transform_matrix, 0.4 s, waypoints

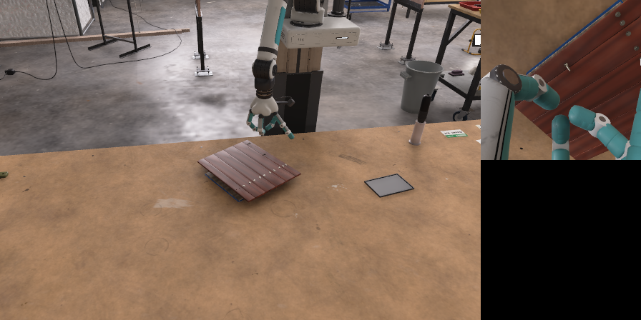R 500 -266 141, -2 3 -100, 48 -88 -3, 16, tips 0 -16 132, 113 -37 129, 9 13 133, -9 13 133, -113 -36 129. Base. Camera 1742 -529 864, -82 11 -56, 14 99 0
matrix: 0.876 0.482 -0.015 0.500 0.482 -0.875 0.030 -0.266 0.001 -0.034 -0.999 0.141; gripper: 0.016; thumb: 0.000 -0.016 0.132; index: 0.113 -0.037 0.129; middle: 0.009 0.013 0.133; ring: -0.009 0.013 0.133; little: -0.113 -0.036 0.129
base: 0.000 0.000 0.000

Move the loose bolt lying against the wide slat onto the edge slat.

matrix: 0.891 0.454 -0.009 0.505 0.454 -0.891 0.028 -0.260 0.005 -0.029 -1.000 0.034; index: 0.114 -0.036 0.128; middle: 0.010 0.013 0.133
